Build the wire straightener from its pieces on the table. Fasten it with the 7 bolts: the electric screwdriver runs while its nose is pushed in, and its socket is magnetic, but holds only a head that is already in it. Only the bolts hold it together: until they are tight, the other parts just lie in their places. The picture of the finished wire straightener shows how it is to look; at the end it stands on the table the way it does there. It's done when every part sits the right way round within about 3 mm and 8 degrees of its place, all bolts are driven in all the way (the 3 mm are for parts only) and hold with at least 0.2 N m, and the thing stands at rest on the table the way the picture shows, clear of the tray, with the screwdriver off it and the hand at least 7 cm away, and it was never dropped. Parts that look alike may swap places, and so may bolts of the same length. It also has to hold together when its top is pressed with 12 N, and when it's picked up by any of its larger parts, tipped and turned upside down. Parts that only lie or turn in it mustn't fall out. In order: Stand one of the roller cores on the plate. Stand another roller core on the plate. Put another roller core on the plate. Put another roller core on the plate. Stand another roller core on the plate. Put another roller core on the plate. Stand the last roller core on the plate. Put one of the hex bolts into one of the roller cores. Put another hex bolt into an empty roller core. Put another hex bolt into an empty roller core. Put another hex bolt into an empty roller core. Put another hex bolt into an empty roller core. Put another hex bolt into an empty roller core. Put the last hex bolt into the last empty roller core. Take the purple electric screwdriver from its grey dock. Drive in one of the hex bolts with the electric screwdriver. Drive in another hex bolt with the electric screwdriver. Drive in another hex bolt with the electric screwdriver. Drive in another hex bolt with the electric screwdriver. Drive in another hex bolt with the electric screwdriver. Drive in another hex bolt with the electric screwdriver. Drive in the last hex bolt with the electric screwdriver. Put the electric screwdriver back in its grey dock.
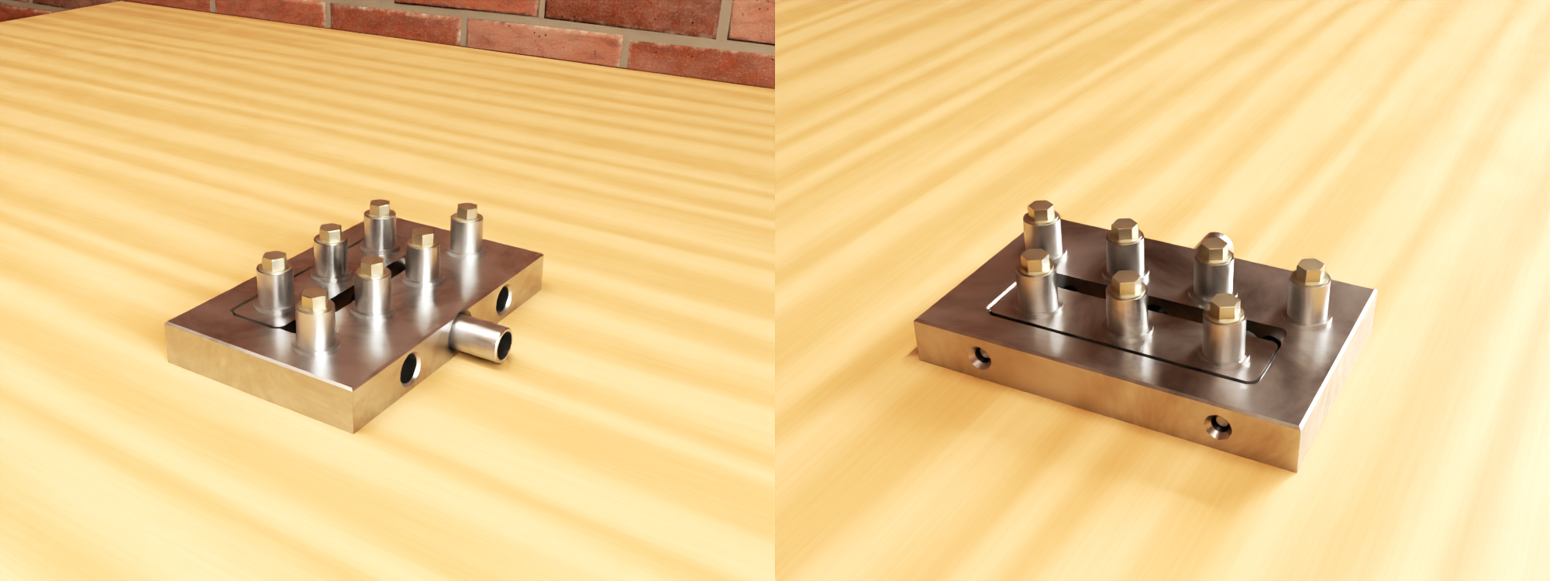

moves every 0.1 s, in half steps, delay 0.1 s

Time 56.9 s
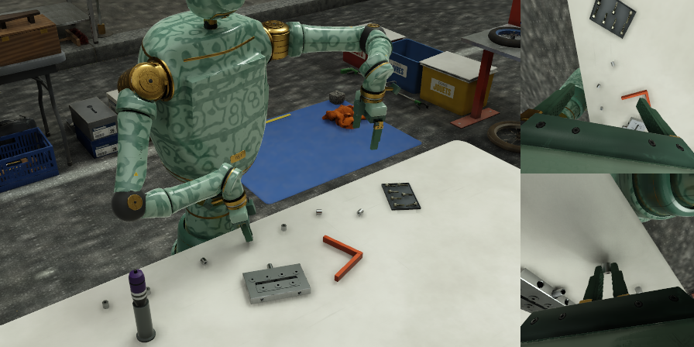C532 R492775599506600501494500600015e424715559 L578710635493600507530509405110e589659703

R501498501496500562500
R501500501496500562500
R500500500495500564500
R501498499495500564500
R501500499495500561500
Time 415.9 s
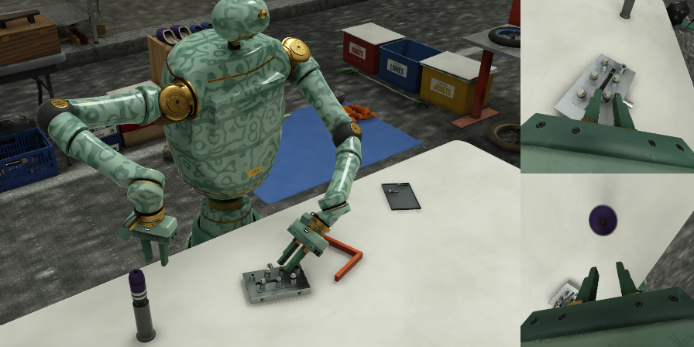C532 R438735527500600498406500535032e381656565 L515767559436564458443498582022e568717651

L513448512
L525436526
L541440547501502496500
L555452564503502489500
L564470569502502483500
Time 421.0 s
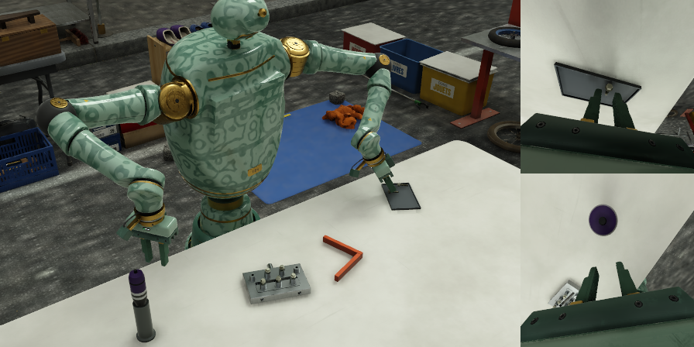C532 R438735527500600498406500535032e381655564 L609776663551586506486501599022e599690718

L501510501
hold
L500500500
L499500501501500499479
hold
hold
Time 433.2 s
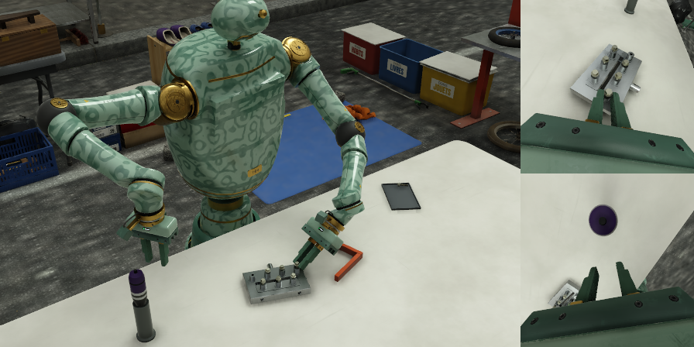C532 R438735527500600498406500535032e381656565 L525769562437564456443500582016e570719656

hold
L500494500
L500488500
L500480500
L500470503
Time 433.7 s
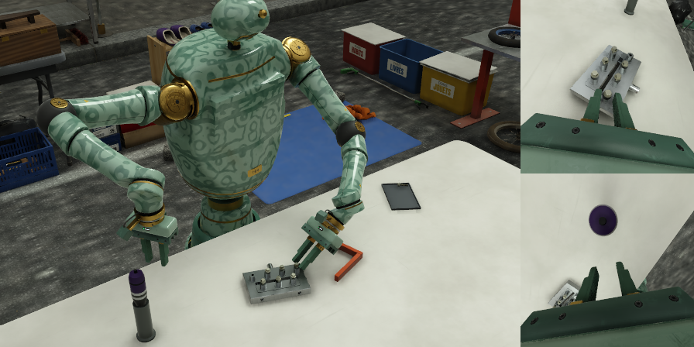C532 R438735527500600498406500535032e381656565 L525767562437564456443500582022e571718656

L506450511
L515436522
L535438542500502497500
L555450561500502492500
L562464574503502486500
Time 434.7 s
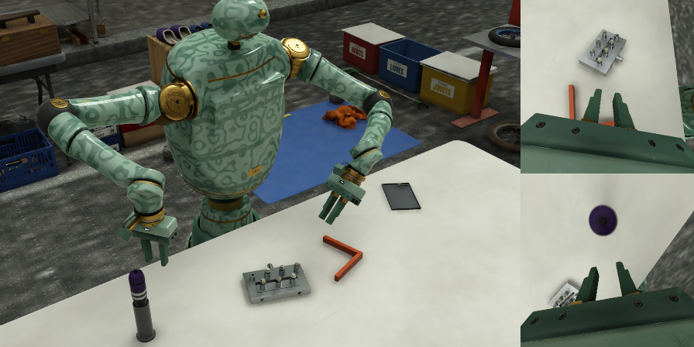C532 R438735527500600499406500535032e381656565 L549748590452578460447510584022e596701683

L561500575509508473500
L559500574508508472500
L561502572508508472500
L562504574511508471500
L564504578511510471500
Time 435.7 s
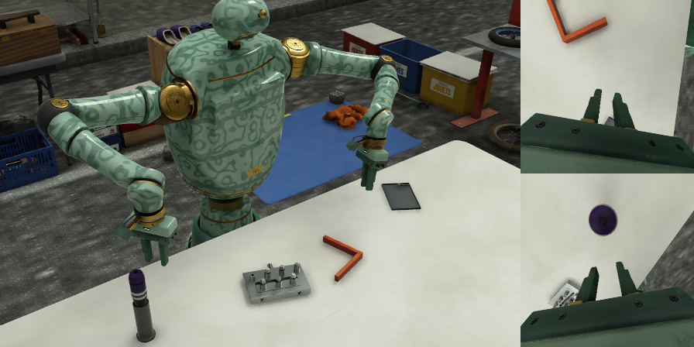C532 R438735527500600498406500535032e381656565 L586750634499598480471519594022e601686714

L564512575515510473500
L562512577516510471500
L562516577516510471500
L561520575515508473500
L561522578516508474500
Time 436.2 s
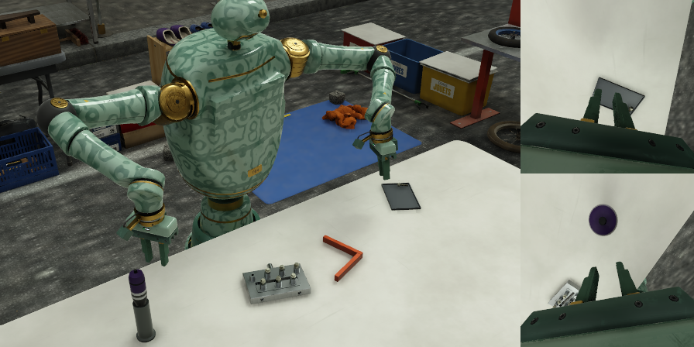C532 R438735527500600498406500535032e381656565 L603755654523597493484511598022e597684728

L561524581517508477500e482488541
L557530574514506480500
L548538563511506483500
L533544543507504490500
L519544524
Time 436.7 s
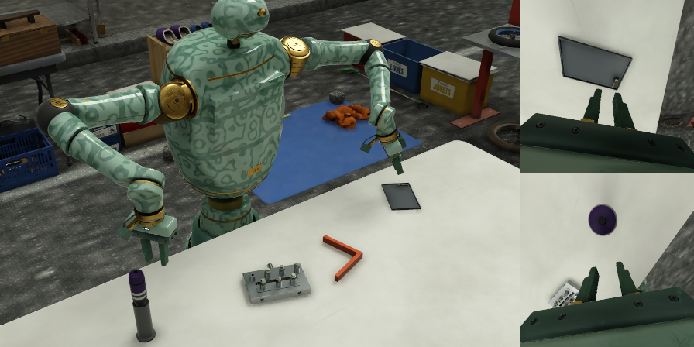C532 R438735527500600499406500535032e381656564 L616763672538592502491502600022e593683736

L507534510501500499500
L501520501
L499510499
L500502500
hold
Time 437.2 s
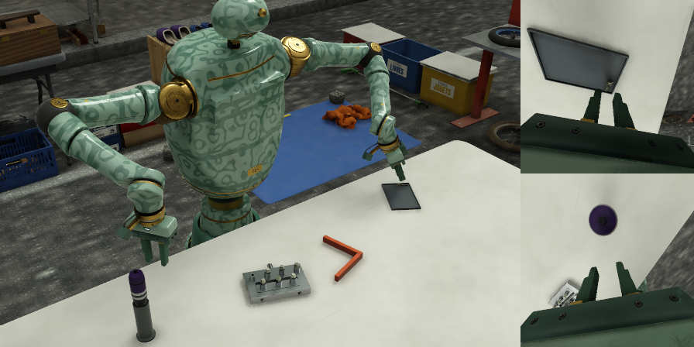C532 R438735527500600498406500535032e381656564 L618770673539592503491501600022e593685735

hold
hold
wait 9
L499500501503500497500
L499502501508502491500
L501504501510504487500
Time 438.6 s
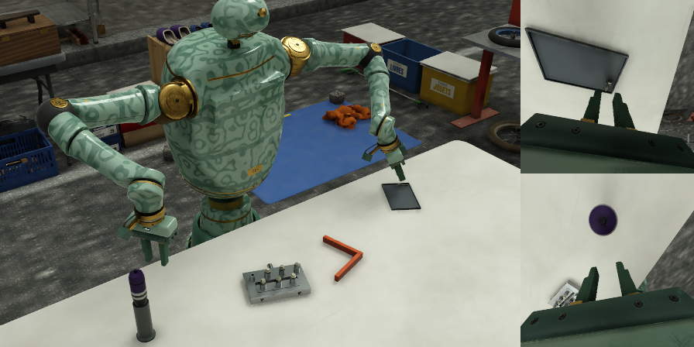C532 R438735527500600498406500535032e381656564 L618770673543590505492498600022e594686734

L501506501508504491500
L500510500506502494500
L501510501506502494500
L500510503506502494500
L499510501504502496500
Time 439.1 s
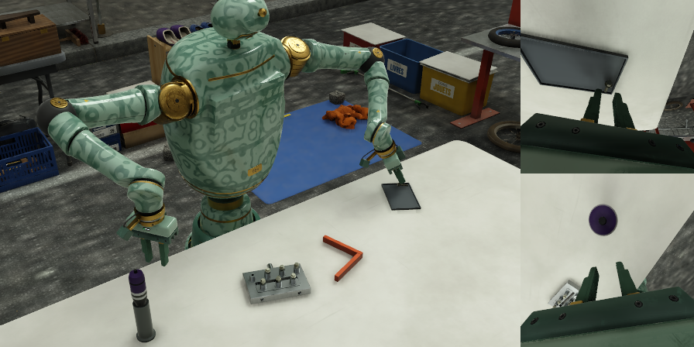C532 R438735527500600498406500535032e381656564 L618773674549587509494492600022e595689731

L500510500504502496500
L501510501504500496500
L501510501504500496500
L500510500
L500510500
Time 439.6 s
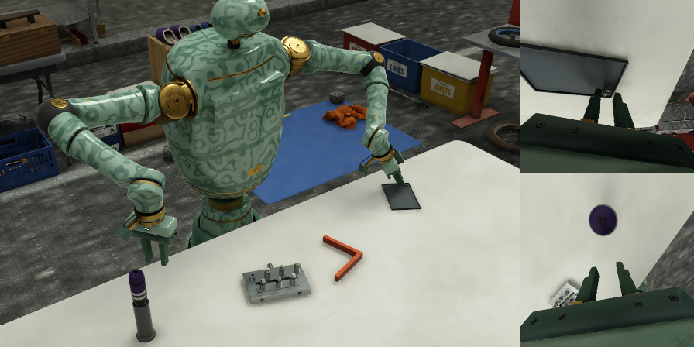C532 R438735527500600498406500535032e381656564 L619776674552585512495489599022e595691728

L500510500
L500510500
hold
L500500500500500500478
hold
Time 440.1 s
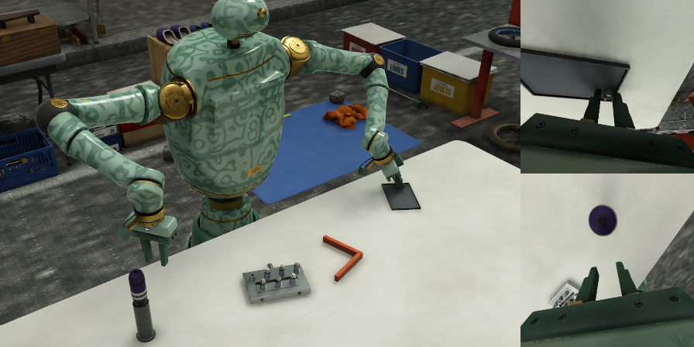C532 R438735527500600498406500535032e381656564 L619778674552585512495489599022e595692728

hold
hold
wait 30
Le504494496
Le508484489
Le512476484
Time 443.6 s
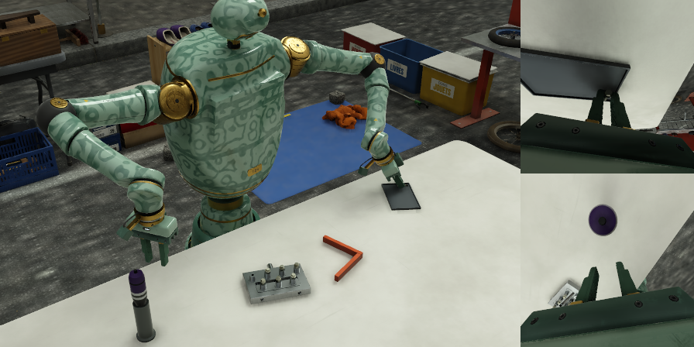C532 R438735527500600498406500535032e381656565 L619778674552585512495489599014e596691726

Le514474480
Le512474479
Le512474479
Le512472476
Le512470473
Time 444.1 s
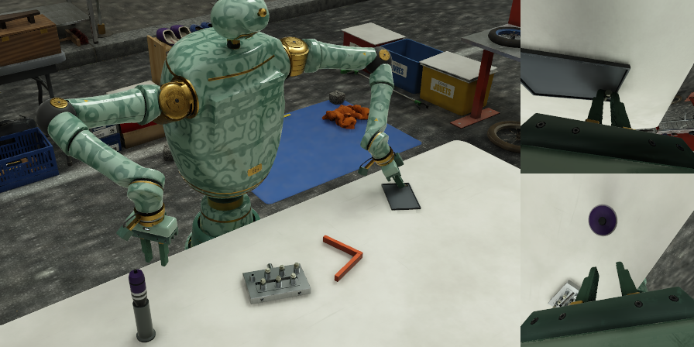C532 R438735527500600498406500535032e381656564 L619778674552585512495489599014e600683720

Le511472471
hold
hold
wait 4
L500498500
L500492500
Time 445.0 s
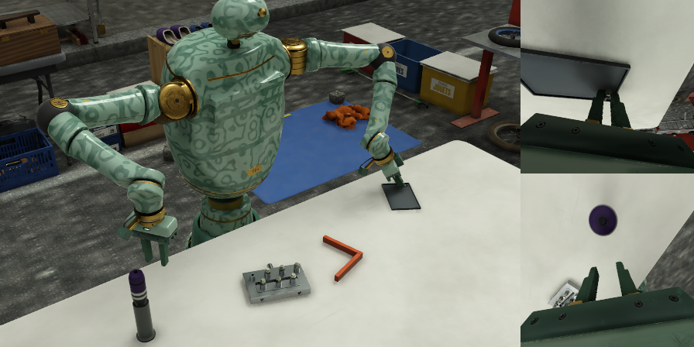C532 R438735527500600498406500535032e381656564 L619778674552585512495489599014e601680717

L503480500e496498518
L503460500e491498536
L503440494e489496540
L504426479e492494526
L501420459
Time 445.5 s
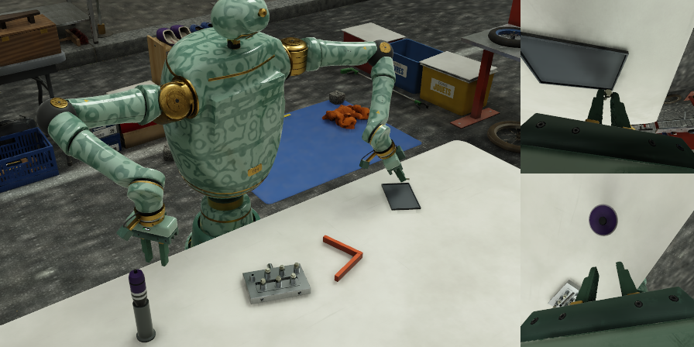C532 R438734527500600498406500535032e381656565 L619765672551585512495490599014e599678725

L493424441501500501500
L483434425499500504500
L471446417494498506500
L460456415492496509500
L452468418490496513500
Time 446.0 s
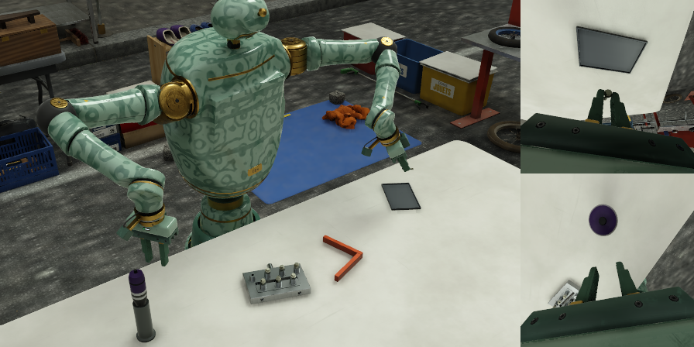C532 R438735527500600498406500535032e381656564 L615749654548587510494492600014e602673711

L445478422488494516500
L440484423486494517500
L436486425486494520500e502478438
L431490425485492522500
L432490426483492523500
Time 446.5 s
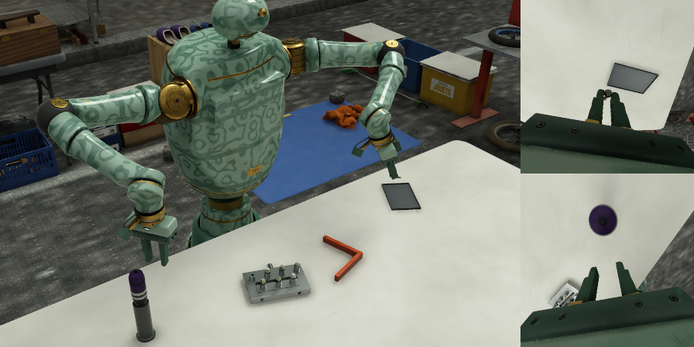C532 R438735527500600498406500535032e381656565 L598744632533594502489502599014e603669694

L435492426483492523500
L435496426485492524500
L434498431485492527500
L429498435485490527500
L429500438485490527500
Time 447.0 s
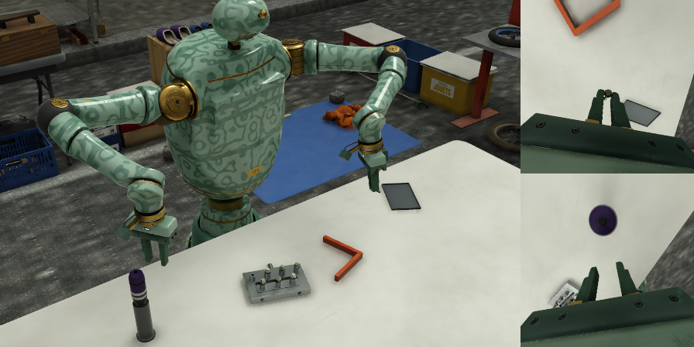C532 R438735526500600498406500535032e381656565 L577742610509599489477513596014e601671680

L427502438485490527500
L424504435485490527500
L421504435486490529500
L421504438488490530500
L422506439488490530500
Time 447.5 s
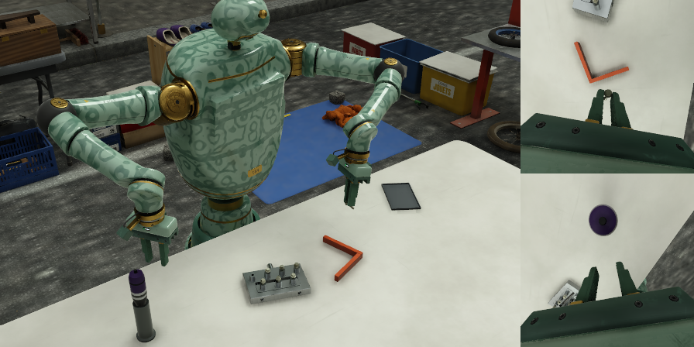C532 R438735527500600498406500535032e381656565 L558742593486597478465516592014e597678668

L422510439488490530500
L421512438488492530500
L421512435488492530500
L421512438491490530500
L421508444491492530500
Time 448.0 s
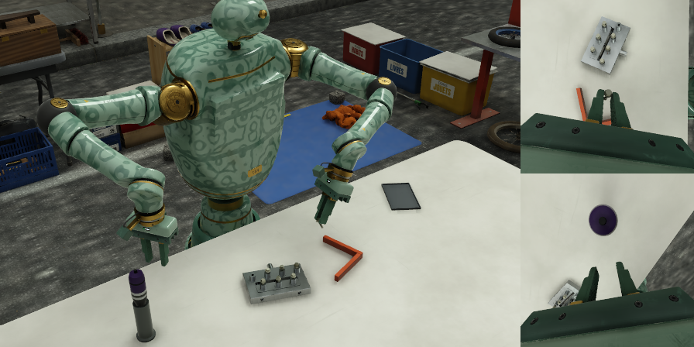C532 R438735527500600498406500535032e381656565 L536745576462587468453512588014e588689657

L420508448492492528500
L420514451493492527500
L418518452492494526500
L418522455493494524500
L419528458495494523500
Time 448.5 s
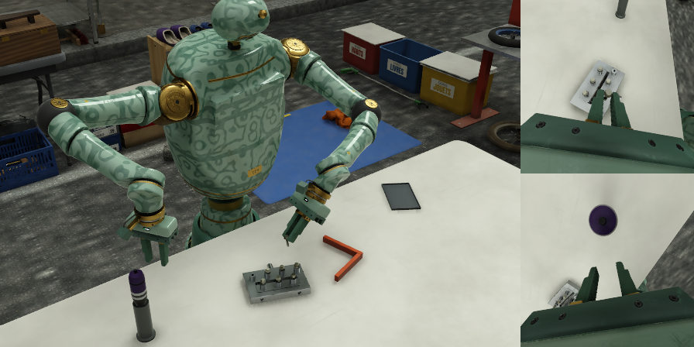C532 R438735526500600498406500535032e381656565 L513748561443572460446503584014e575702647

L419536463495496517500
L426542473497496511500
L449546487
L473544499
L490530504
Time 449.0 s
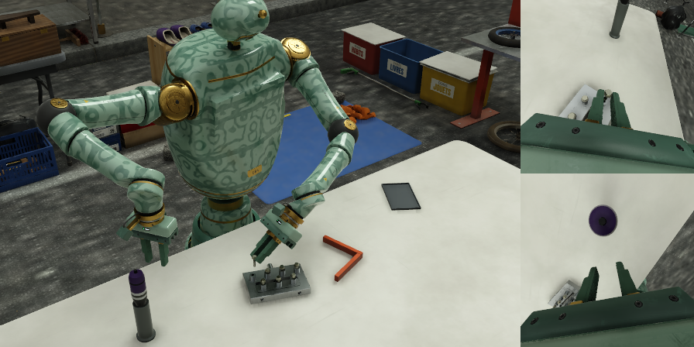C532 R438735526500600498406500535032e381656565 L494760554436564457443498582014e560712642

L497516503
hold
hold
hold
hold
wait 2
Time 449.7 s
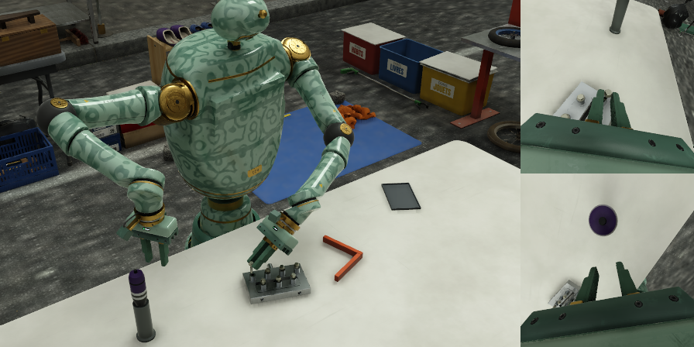C532 R438735527500600498406500535032e381656565 L494762554436564457443498582014e559713642

hold
L501500501499500501500
hold
L499498501
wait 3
L500500500
L503502500
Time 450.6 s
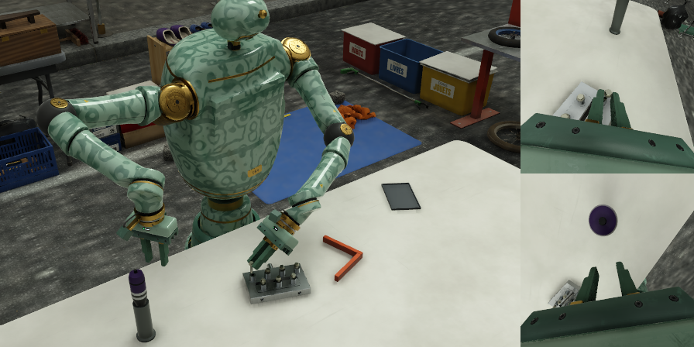C532 R438735527500600498406500535032e381656565 L494762554436564457443498582014e559714642

L504504499
L504504499
L501502499
L500502500
L500504500
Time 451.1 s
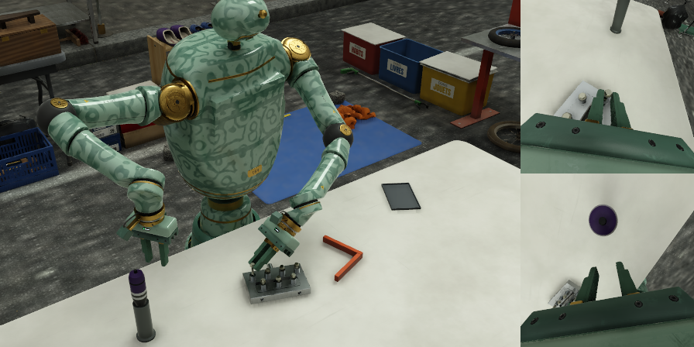C532 R438735527500600498406500535032e381656565 L495763554436563457443498582014e559714642

hold
L500500500
L500500500
L500502500
hold
L499504501
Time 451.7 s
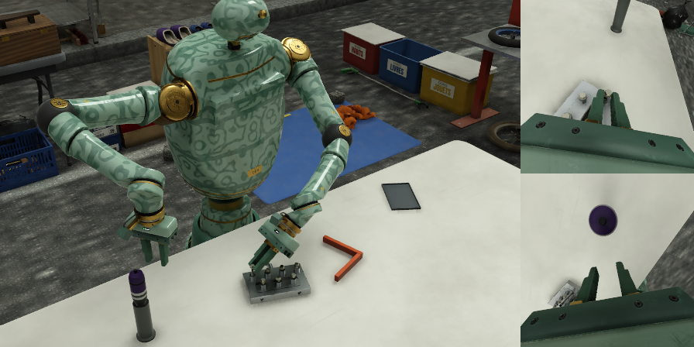C532 R438735527500600498406500535032e381656565 L495764554436563457443498582014e558715642

L499506501
L499510501
L500514500
L500500500500500500500
L500500500501500499500
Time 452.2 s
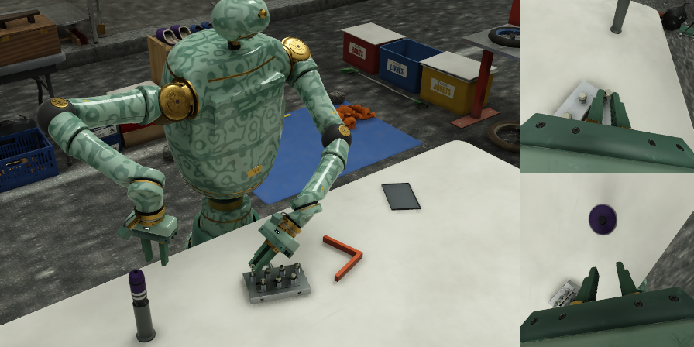C532 R438734527500600498406500535032e381656565 L495764554435562456443499582014e558715643

hold
hold
L500500500
hold
hold
hold
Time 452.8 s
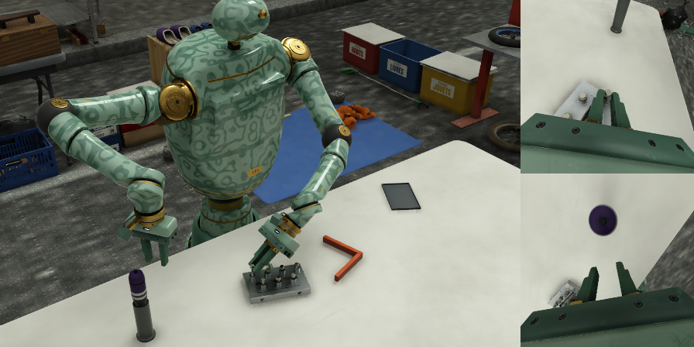C532 R438735527500600498406500535032e381656565 L495764554435563457443498582014e558715643

hold
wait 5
L500500500500500497500
L500498500
L500498503501500499500
L500496503
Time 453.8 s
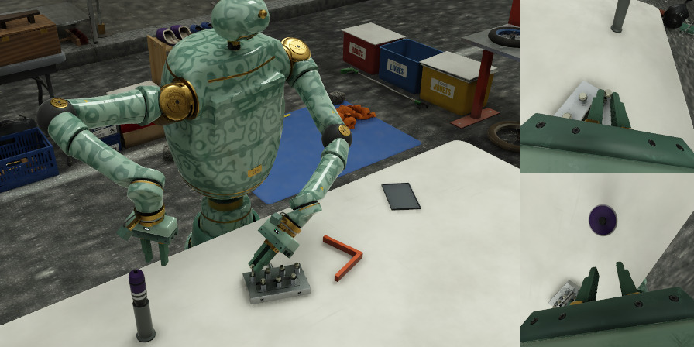C532 R438735527500600498406500535032e381656565 L495764554436564457443499582014e558714642

L500496503
hold
hold
L500502503
hold
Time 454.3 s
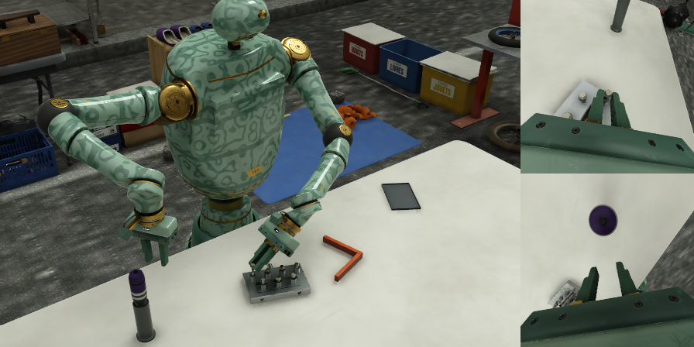C532 R438735526500600498406500535032e381656565 L495764554436564457443498582014e559714642

hold
L500502500
L500504500
L500506500
L500510500
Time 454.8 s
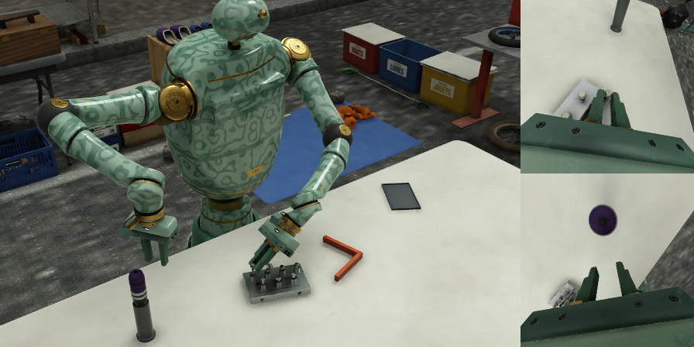C532 R438734527500600498406500535032e381656565 L495764554436564457443498582014e558715643

L499514501
L500500500500500500500
L500500500501500499500
L500500500
hold
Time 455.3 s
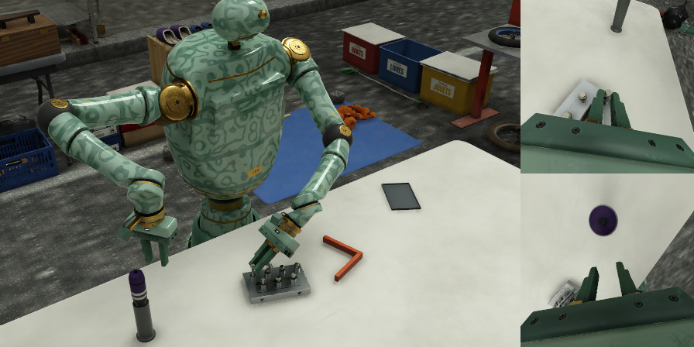C532 R438735526500600499406500535032e381656565 L495764554436564457443498582014e558715643

hold
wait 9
L497500500
L497504500
L499506501
L500506500
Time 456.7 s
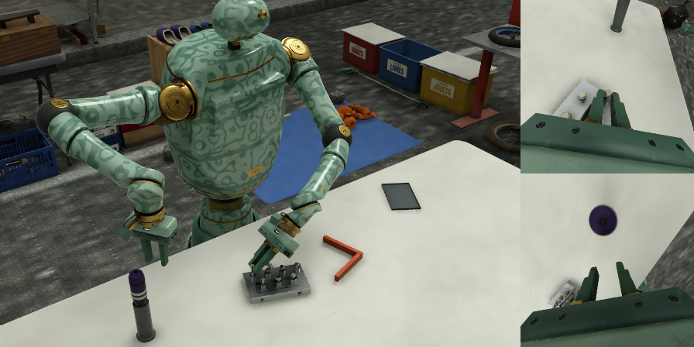C532 R438735527500600498406500535032e381656565 L495765554436564457443498582014e558715643

L500508500
L499510501501500499500
L499510501
L499508501
L499508501
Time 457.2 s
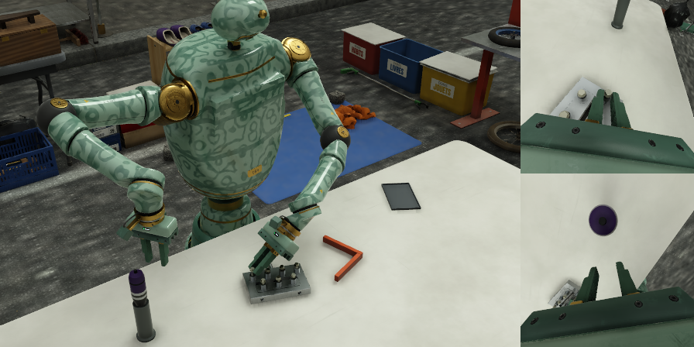C532 R438735527500600498406500535032e381656565 L495767554436564457443498582014e556716643

L499508501
L499506501
hold
L500502503
hold
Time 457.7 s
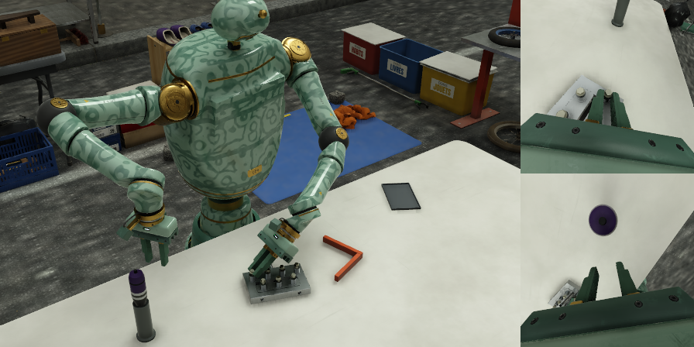C532 R438735527500600498406500535032e381656565 L494769554436564457443498582014e556717643

hold
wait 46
Re493518502
Re489530503
Re492530503
Re493528502
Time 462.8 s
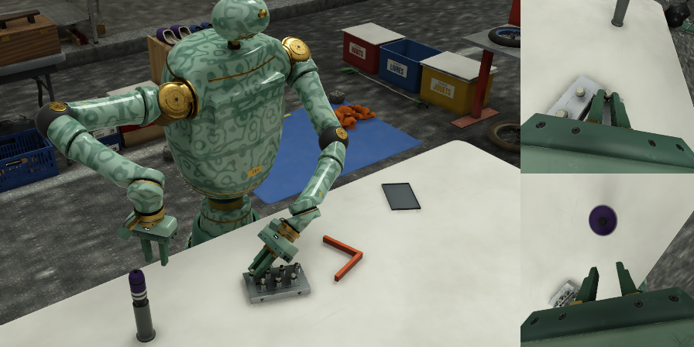C532 R438735527500600498406500535032e379661565 L494769554436564457443498582014e556717643

Re493524502
Re496522501
Re496522501
hold
Re497518500
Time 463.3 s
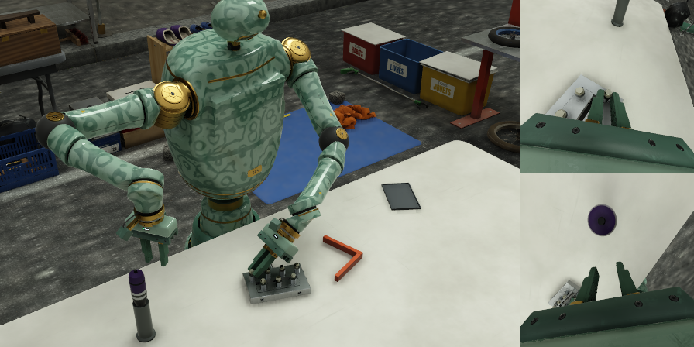C532 R438734526500600498406500535032e378666566 L495769554436564457443498582014e556717643

hold
Re499520501
Le501500499
Re499508501
Le493496499
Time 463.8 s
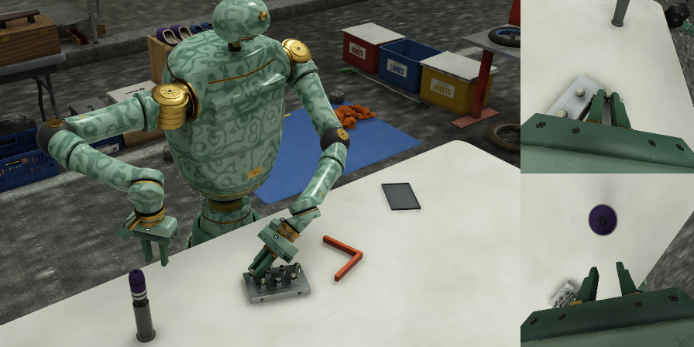C532 R438734526500600498406500535032e378670566 L494769554436564457443498582014e557717643

Re500504500
Le494498500
hold
hold
hold
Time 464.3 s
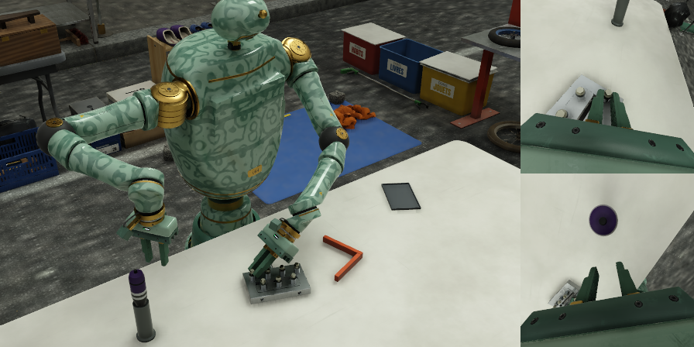C532 R438735527500600498406500535032e378670566 L494769554436564457443498582014e556717643

R497496503 L500500500
R492492506
R482480510501502501530 L500498500
R469462518501504501500e477498530
R459446522500508497500 L500498500499500499514
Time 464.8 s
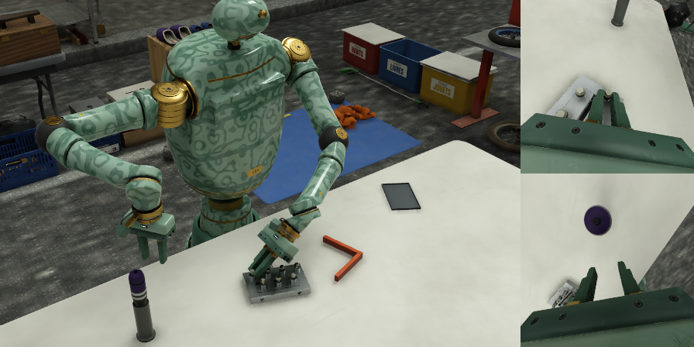C532 R435731528499600499407499536062e374669570 L494769554436564457443498582014e556717643

R451438519503514494500 L500498503499500499508
R448438511505526491500 L500496503
R453442497508540486500 L500492500
R461452480511550483500 L500478500
R474468464515556481500 L500460503
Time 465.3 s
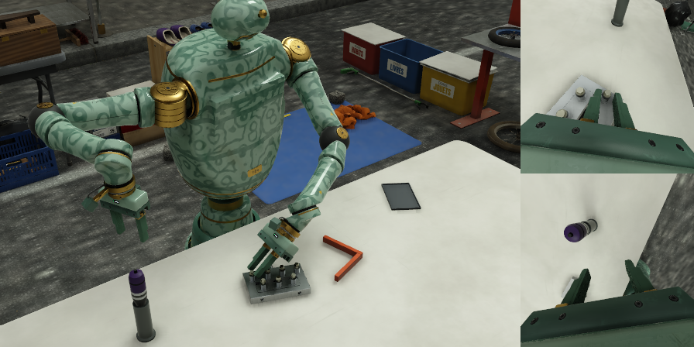C532 R421714529511599503422507562062e368665582 L494766555437564457443499582022e557716643

R488486449519558483500e509502479 L513446512500502500511
R497504439521558484500 L535440530499504499500
R507520435518550487500 L550444546493510493500
R516534437515540490500 L562458557484520482500
R519540449510528493500 L565470562478532471500
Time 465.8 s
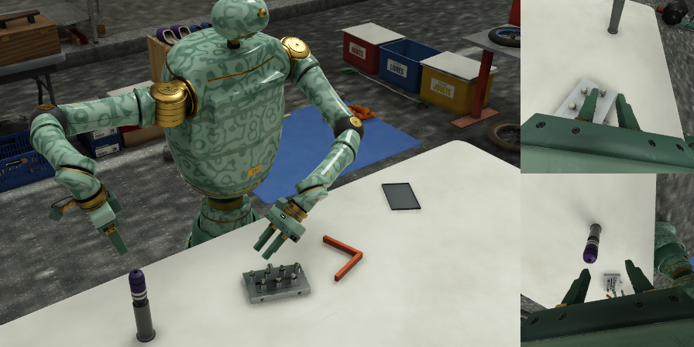C532 R421716513529595511462500593062e373666572 L505752564438566458450509586033e574708650

R516542469504514496500 L562480562474542464500
R512532487 L558486558472548462500
R510522498 L556492554471552461500
R507512501 L556494551472554460500
L555494550472556460500
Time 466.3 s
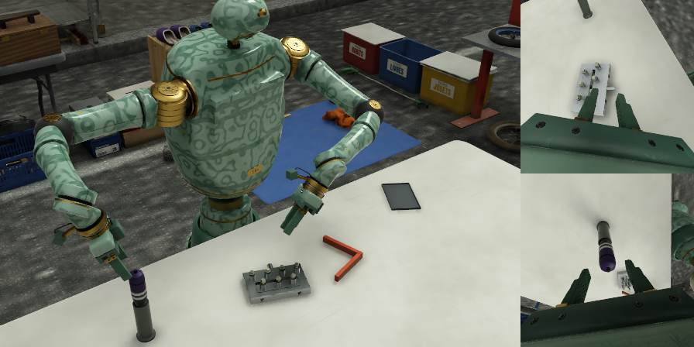C532 R424724508531594511468499595062e376668568 L520749578446576463494540591033e587701661

L552496547474560461500
L552500544477562461500
L550502543477564461500
L548502543478564462500
L546502547482566464500
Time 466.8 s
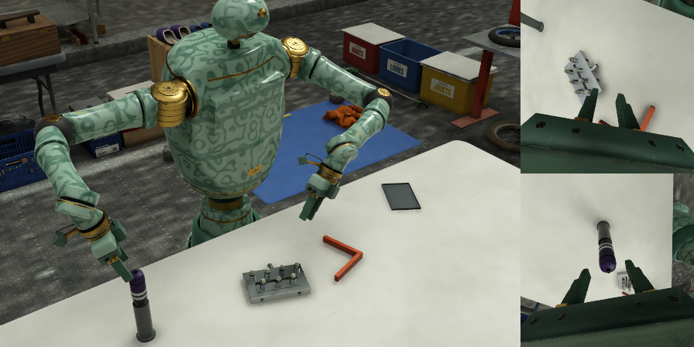C532 R425724508531594511468499595062e376668568 L535749592459587471564550559033e593696670

L545502549484568465500
L545500546485568466500
L546500547487570468500
L545500546491572469500
L543500544492574470500
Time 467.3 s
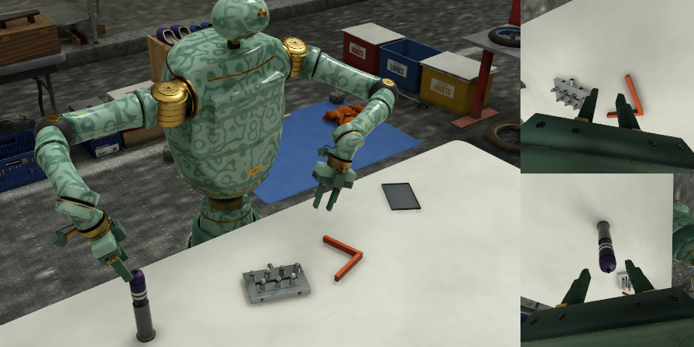C532 R425724508531594511468499595062e376668568 L549749605472594481596528498033e597692678

L543500544494574472500
L545502543495574473500
L546502542499574475500
L543502542502574477500
L540502542504572479500
